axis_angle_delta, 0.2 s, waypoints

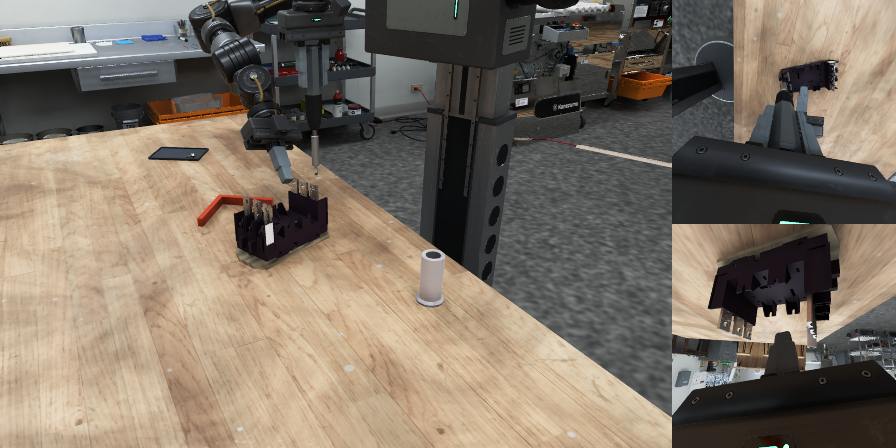R 547 -26 138, 26 69 -68, -96 16 -22, 0. L 497 6 322, -1 1 -100, 92 -38 -1, 29. Base. Camera 1236 738 540, -66 -61 -44, -67 74 -1

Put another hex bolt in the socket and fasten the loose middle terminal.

right position: 1.8 -1.1 -2.5; rotation: -0.47 0.18 0.86 11.0
left position: -0.2 -1.6 -1.0; rotation: -0.97 -0.02 -0.25 0.2; gripper: 0.0
base: 0.0 0.0 0.0
